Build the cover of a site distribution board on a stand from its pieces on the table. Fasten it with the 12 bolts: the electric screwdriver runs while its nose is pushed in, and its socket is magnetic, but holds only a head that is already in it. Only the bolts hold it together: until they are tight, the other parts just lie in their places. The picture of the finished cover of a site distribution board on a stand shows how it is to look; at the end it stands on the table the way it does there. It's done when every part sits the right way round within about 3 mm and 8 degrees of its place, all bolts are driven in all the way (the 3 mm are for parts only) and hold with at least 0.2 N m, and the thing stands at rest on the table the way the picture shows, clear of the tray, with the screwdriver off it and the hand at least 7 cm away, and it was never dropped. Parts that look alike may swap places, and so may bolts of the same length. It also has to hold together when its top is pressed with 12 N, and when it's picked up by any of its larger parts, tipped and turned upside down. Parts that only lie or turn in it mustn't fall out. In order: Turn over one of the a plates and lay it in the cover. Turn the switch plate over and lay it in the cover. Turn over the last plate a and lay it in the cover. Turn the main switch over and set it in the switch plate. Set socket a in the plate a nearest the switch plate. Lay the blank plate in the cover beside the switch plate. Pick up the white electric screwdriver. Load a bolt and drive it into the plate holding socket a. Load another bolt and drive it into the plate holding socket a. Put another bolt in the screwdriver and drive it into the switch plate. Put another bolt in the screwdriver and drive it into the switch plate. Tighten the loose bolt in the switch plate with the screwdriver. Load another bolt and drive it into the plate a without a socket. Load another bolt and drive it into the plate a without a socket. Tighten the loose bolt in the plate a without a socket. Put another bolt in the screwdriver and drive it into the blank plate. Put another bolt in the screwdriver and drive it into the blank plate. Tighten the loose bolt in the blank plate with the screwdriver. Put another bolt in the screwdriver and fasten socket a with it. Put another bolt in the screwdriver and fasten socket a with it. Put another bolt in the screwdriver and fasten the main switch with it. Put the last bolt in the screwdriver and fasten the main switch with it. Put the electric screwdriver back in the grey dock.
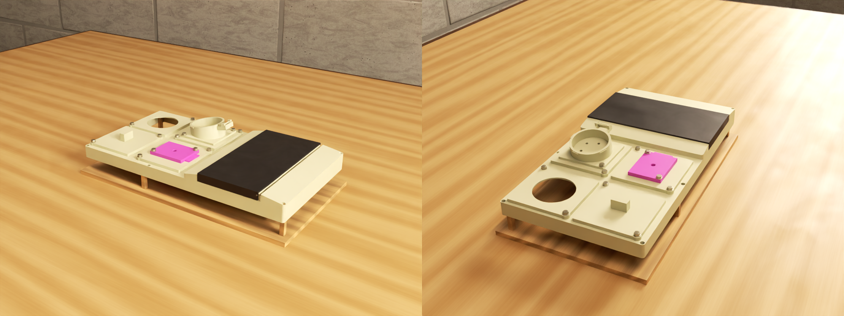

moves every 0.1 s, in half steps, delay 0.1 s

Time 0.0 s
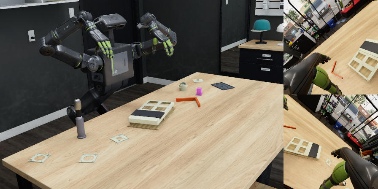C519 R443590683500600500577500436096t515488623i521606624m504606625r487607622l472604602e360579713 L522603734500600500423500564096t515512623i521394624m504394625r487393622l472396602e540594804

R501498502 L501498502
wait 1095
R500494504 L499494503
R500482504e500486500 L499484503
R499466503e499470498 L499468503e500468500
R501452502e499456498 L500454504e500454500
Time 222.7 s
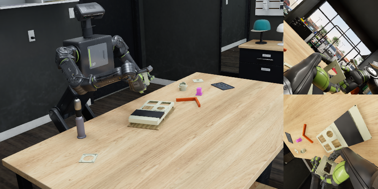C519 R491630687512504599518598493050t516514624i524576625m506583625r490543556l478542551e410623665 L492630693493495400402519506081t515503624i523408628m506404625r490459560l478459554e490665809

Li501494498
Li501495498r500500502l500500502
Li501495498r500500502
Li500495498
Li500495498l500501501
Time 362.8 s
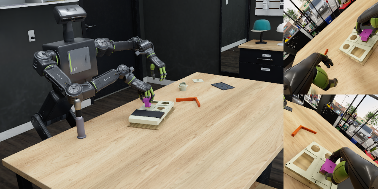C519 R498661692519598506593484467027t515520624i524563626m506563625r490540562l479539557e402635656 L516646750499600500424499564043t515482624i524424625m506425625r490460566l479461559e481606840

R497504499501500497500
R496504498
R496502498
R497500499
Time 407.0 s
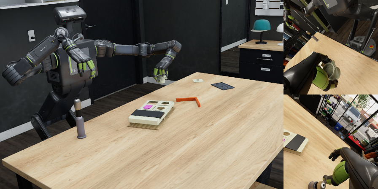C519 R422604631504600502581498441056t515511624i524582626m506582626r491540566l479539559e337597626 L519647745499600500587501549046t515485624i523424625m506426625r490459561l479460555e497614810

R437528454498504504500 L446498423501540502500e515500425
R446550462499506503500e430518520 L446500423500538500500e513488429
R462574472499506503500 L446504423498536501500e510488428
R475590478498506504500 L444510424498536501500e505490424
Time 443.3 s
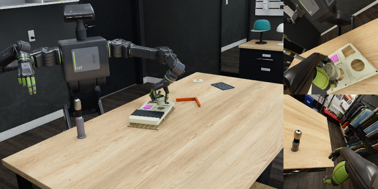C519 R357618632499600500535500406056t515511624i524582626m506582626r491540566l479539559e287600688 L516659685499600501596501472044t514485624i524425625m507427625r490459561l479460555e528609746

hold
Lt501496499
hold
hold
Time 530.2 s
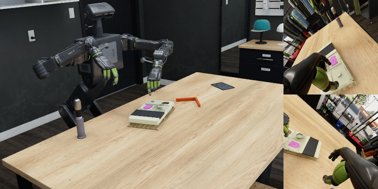C519 R450625665499600499578500438056t515511624i524582626m506582626r491540566l479539559e361606677 L506656713498600499535502594039t515491624i515416626m507457575r490460566l479461559e535609809

R507534503e500532504
R504538502e497530507
R499542503e495536508
R498540501e494536509
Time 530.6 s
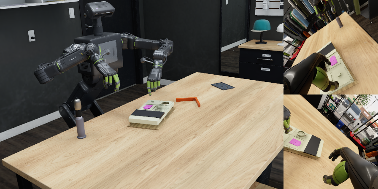C519 R451633665499600499579500439056t515511624i524582626m506582626r491540566l479539559e360613679 L506655713498600499535502594039t515491624i515416626m507457575r490460566l479461559e534608809

R496538500502502499500e492534510
R493534500e490530511
R491532501500502500500e490528511
R491526501e490524511
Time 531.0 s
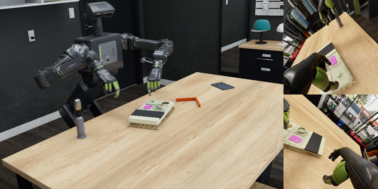C519 R449641665500600500578500438056t515511624i524582626m506582626r491540566l479539559e358619681 L506655713498600499535502594039t515491624i515416626m507457575r490460566l479461559e534608809

R491522501500502500500e490520511
R493516500
R494510501e496510505
R497502502498502501500
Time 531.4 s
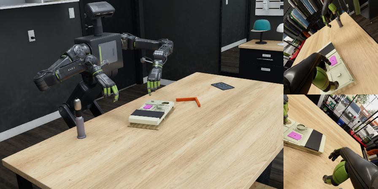C519 R448646664500600500578500437056t515511624i524582626m506582626r491540566l479539559e356622683 L506655713498600499535502594039t515491624i515416626m507457575r490460566l479461559e534608809

hold
hold
hold
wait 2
R498498501501500497500
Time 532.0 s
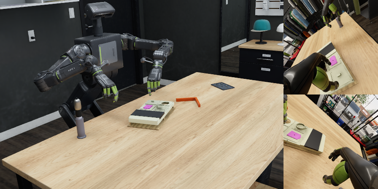C519 R448646664499600500577500437056t515511624i524582626m506582626r491540566l479539559e357623683 L506655713498600499535502594039t515491624i515416626m507457575r490460566l479461559e534608809

R491496496500504493500
R484494493500510488500t500492500i500508500m500509500
R481494493501512486500t500480500i500520500m500521500e451446516
R484494493501510486500t500478498i500522498m500522499
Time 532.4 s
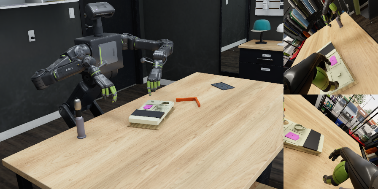C519 R446646663504600500575497434059t515510625i524584626m506584626r491540566l479539559e352619684 L506655713497600499535502594039t515491624i515416626m507457575r490460566l479461559e534608809

R485492495501508486500t500485498
R485494495501510486500
R479494489500514481500i500503499
R464490480502524468500
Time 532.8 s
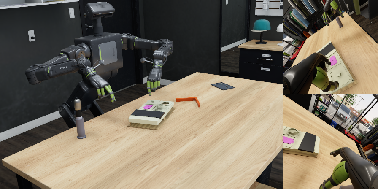C519 R443644661517598500568488427096t515488623i524603625m506606625r491540566l479539559e343622691 L506655713497600499535502594039t515491624i515416626m507457575r490460566l479461559e534608809

R448490473502532457500
R439490469503538451500
R437488470502540450500
R441490468502540450500
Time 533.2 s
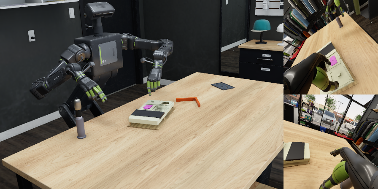C519 R434643655544590495545473415096t515488623i524605625m506606625r491540566l479539559e341643707 L506655713497600499535502594039t515491624i515416626m507457575r490460566l479461559e534608809

R441492466502538450500
R441494466502538450500
R443492469502538450500
R444490471502538450500
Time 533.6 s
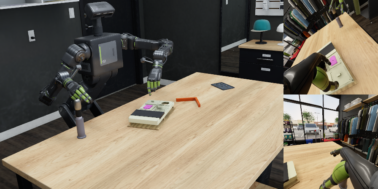C519 R421641647571567480506465407096t515488623i524605625m506606625r491540566l479539559e346661728 L506655713497600499535502594039t515491624i515416626m507457575r490460566l479461559e534608809

R441492468502540450500
R441496468504540449500m497501500
R443496469504540446500
R447494471504540446500m497501501
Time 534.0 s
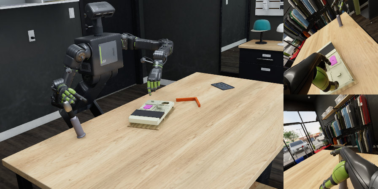C519 R408638638582534455463473411096t515488623i524605625m507606625r491540566l479539559e365674743 L506655713498600499535502594039t515491624i515416626m507457575r490460566l479461559e534608809

R449490475502538450500m499500500
R457490475502532457500m501500500
R469492477501526464500
R481494484501518476500
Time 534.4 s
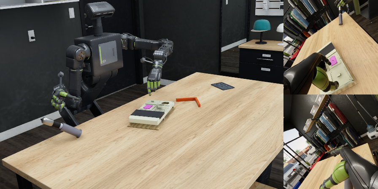C519 R397636631575507435435494424096t515488623i524605625m506607625r491540566l479539559e386679743 L506655713498600499535502594039t515491624i515416626m507457575r490460566l479461559e534608808

R489496493501512486500
R494496499
hold
hold
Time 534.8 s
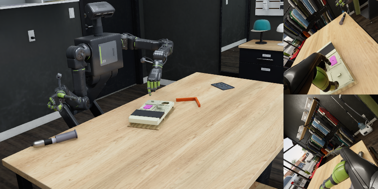C519 R395635629571500429429501429096t515488623i524605625m507607625r491540566l479539559e392679742 L506655713498600499535502594039t515491624i515416626m507457575r490460566l479461559e534608809

hold
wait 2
Rt502501500i500503499
Rt521510502i502512495m500506499r500499504l500500501
Rt547544496i505522488m500519495r499502525l500499512
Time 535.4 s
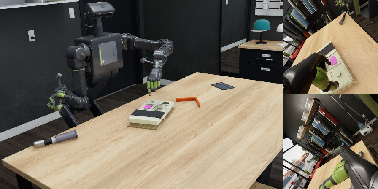C519 R395635629571501429429501429096t517488623i524606624m507607625r491540566l479539559e392679742 L506655713498600499535502594039t515491624i515416626m507457575r490460566l479461559e534608809

Rt554576477i509533475m499537485r494537552l493514536
Rt533583463i508530474m499536481r488589538l480554541
Rt508556470i506520480m499529478r488603499l473578514
Rt495527484r493570474l478565489
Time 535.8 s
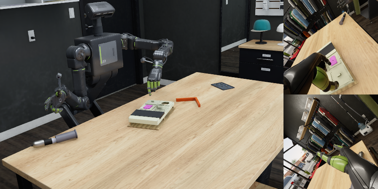C519 R395635629571501429429501429060t576568598i533641600m506646609r481601622l466571605e392679742 L506655713498600499535502594039t515491624i515416626m507457575r490460566l479461559e534608809

Rt495511494i501503496r498526478l491532481
Rt496506497r500506492l497512488
Rt497503499m500501499r500502497
Rt499502499l500503496
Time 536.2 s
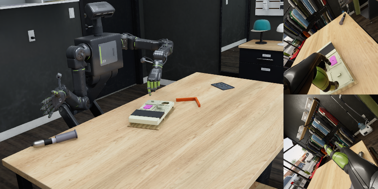C519 R395635629571501429429501429050t569586588i534646594m506657598r477647594l451622585e392679742 L506655713498600499535502594039t515491624i515416626m507457575r490460566l479461559e534608809

Rt500501499
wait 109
Li500499500
Lt500502501i501496501m499500504
Lt500509501i503489501m499498521
Lt500516500i505483500m498477542
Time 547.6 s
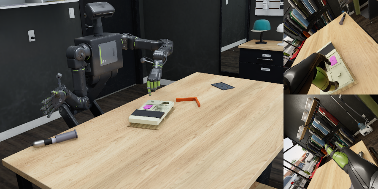C519 R395635629571501429429501429049t569588587i534646593m506657597r477648593l451624582e392679742 L506655713498600499535502594042t515492625i515413626m506457577r490460566l479461559e534608809

Lt500518498i506484498m500445544
Li506489498m501447528
Lm502464508
Lm501483499
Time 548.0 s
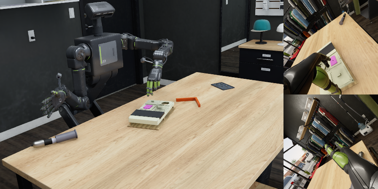C519 R395635629571501429429501429049t569588587i534646593m506657597r477648593l451624582e392679742 L506655713498600499535502594096t515511623i523395624m506405626r490460566l479461559e534608809

hold
Lt500501500
hold
hold
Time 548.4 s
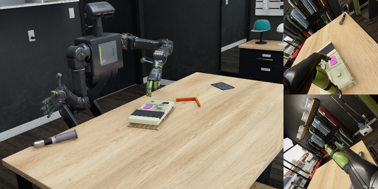C519 R395635629571501429429501429049t569588587i534646593m506657597r477648593l451624582e392679742 L506655713498600499535502594096t515512623i524395625m506394625r490460566l479461559e534608809

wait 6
R499496503 L499496503
R499490503 L501492502
R500482504 L499486503
R507470507500496500500 L495478503500498500500
R517456513500490500500 L489474505500492500500t500491502i500508501m500508501
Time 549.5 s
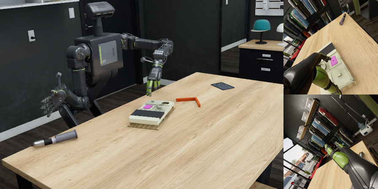C519 R395634629571501429429501429049t569588587i534646593m506657597r477648593l451624582e392679741 L506654713497600499535502594096t515512623i524395625m506394625r490460566l479461559e534607808

R531444521499484498500 L478478506502482499500t500486502i500512501m500513501
R543438528499480498500 L462490511501470497500t500486501m500512500
R553434533500474500500 L441500515501456497500i500505498m500509499e495508489
R558434537498472501500e448488461 L427510519501444497500i500499499m500504500
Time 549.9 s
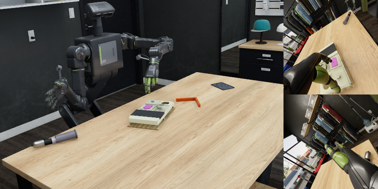C519 R404621634579500439439501421049t569588587i534646593m506657597r477648593l451624582e389677733 L500651714499600499518501598077t515499625i523408626m506407625r490460566l479461559e534605808

R562432539498470501500e437480459 L422518518501440497500i500503499m500503500e479518454
R563430541500468500500 L425520516498442497500t500504498i500501500
R562432539500470500500 L435520512499448498500t500501500i500505500m500504500r500500499
R559432539498470501500 L450514510501456497500t500494501i500506501m500505500r500500497l500500498
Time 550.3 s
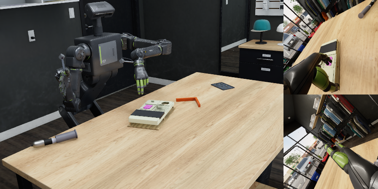C519 R418607643591500459459501409049t569588587i534646593m506657597r477648593l451624582e380673722 L483655717502600499475501597072t515498624i523410625m506411625r490460566l479461559e529609796

R557432540498470501500 L465510508502470499500t500491501i500506500m500505500l500500497
R555430539500470500500 L477506505500482500500r500500497
R554430538500472500500 L490502504t500503499i500496500m500496500r500500502l500500502
R554432535498472501500 L497500502500498500500r500500502l500500502
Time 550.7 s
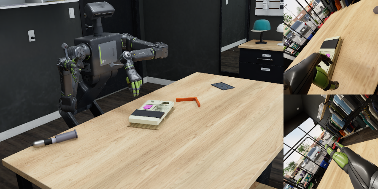C519 R431592652598500480480501402049t569588587i534646593m506657597r477648593l451624582e379664706 L476657718503600500456501590059t515490625i523416625m506416625r490460563l479461556e524611790

R551440534498474501500
R545450531500478500500 Lr500500501l500500501
R531464523500486500500 Lr500500501
R518476515499492498500
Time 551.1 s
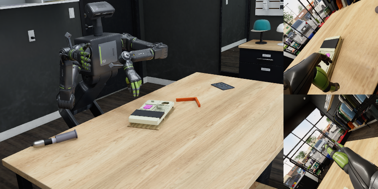C519 R441581659600500497497501400049t569588587i534646593m506657597r477648593l451624582e381655694 L476657718503600500456501590069t515495624i523411626m506411625r490460565l479461559e524611790

R510486508499496498500
hold
R499498503
hold
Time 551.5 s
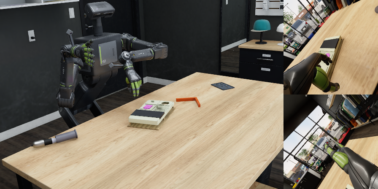C519 R443579660600500500500500400049t569588587i534646593m506657597r477648593l451624582e381654693 L476657718503600500456501590069t515496624i523411626m506411625r490460566l479461559e524611790

hold
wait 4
B500497500
B499492500
B499486500
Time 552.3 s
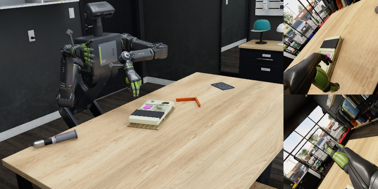C519 R443579659600500500500500400049t569588587i534646593m506657597r477648593l451624582e381654693 L476657718502600500456501590069t515496624i523411626m506411625r490460566l479461559e524611789

B498480500
B498474500
B497469500
B497465500
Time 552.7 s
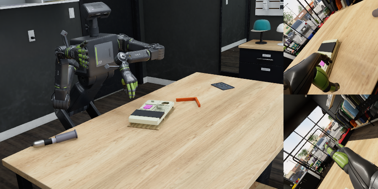C519 R435579651600500499499500400049t569588587i534646593m506657597r477648593l451624582e373654685 L468657709502600500456501590069t515496624i523411626m506411625r490460566l479461559e515611781

B496460500
B496455499
B495451499
B495448500
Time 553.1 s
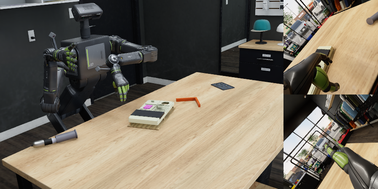C519 R421579637600500499499500400049t569588587i534646593m506657597r477648593l451624582e359654671 L454657696502600500456501590069t515496624i523411626m506411625r490460566l479461559e502611767

B495444500
B495441500
B495440499
B495439499
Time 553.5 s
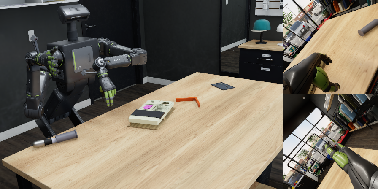C519 R403579619600500499499500400049t569588587i534646593m506657597r477648593l451624582e342654653 L436657677503600500456501590069t515496624i523411626m506411625r490460566l479461559e484611749

B494437500
B494437500
B494436499
B494438499
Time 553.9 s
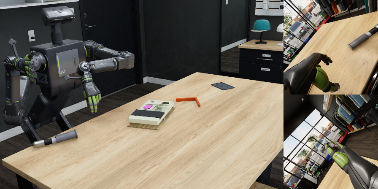C519 R383579599600500499499500400049t569588587i534646593m506657597r477648593l451624582e322654633 L417657657503600500456501590069t515496624i523411626m506411625r490460566l479461559e465611729

B495438500
B495440500
B495442500
B495445500
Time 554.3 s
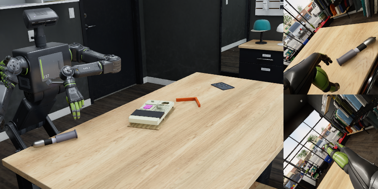C519 R365579580600500499499500400049t569588587i534646593m506657597r477648593l451624582e303654614 L398657638503600500456501590069t515496624i523411626m506411625r490460566l479461559e446611710

B495448500
B495452499
B496456499
B497460500
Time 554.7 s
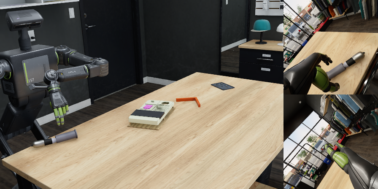C519 R349579565600500499499500400049t569588587i534646593m506657597r477648593l451624582e288654599 L383657623503600500456501590069t515496624i523411626m506411625r490460566l479461559e431611694

B497464500
B497470500
B498475500
B498480500
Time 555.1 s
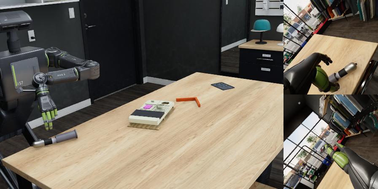C519 R339579555600500499499500400049t569588587i534646593m506657597r477648593l451624582e278654589 L373657613503600500456501590069t515496624i523411626m506411625r490460566l479461559e422611685

B499486500
B499492500
hold
hold
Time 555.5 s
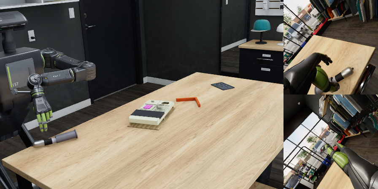C519 R337579552600500499499500400049t569588587i534646593m506657597r477648593l451624582e275654586 L370657610503600500456501590069t515496624i523411626m506411625r490460566l479461559e419611682

hold
hold
hold
hold
